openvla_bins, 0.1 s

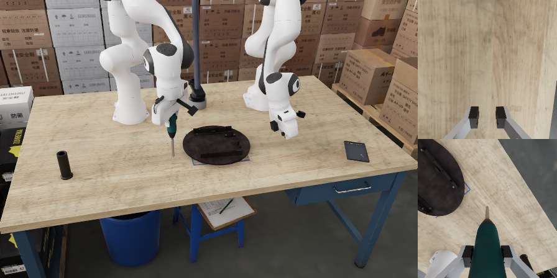R -140 -72 1361, -1 80 59, -44 53 -72, 36. L 340 -20 1622, 27 83 49, 29 41 -86, 22. Camera 961, 4 -83 -56

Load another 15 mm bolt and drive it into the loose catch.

118 129 123 127 127 129 85 110 125 127 135 144 142 71
